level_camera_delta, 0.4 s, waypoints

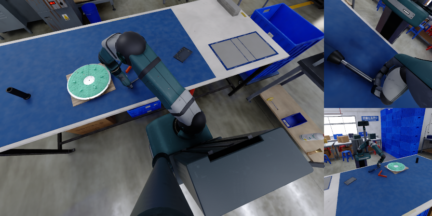R -235 685 451, 4 96 26, 52 20 -83, 0, tips 18 41 106, 19 53 108, 7 45 63. Base. Camera 686, 0 93 36, 100 0 0

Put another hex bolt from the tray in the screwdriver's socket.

R492499504501501501500t502506497i501494497m500500500 B500500500
